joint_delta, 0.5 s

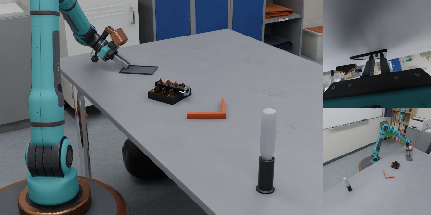R joints -23 11 117 -57 76 127, 672 68 19, 19 -79 -58, 97 24 -1, 16. Base. Camera -1161 -1178 764, 79 47 -40, 49 -87 -3

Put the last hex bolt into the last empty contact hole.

R501499501501496502488
